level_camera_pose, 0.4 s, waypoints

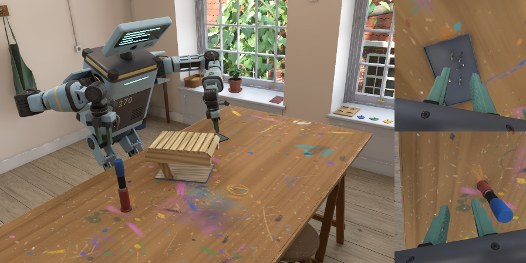R -408 589 1290, 0 100 0, 97 0 -25, 35. L 67 797 1835, 12 99 3, 13 1 -99, 33. Base. Camera 868, -2 40 92, 100 6 0
R398647572500600500597500475035 L517699709512599503513501401033 B500500500

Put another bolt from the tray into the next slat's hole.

L506693705547587511518502402025
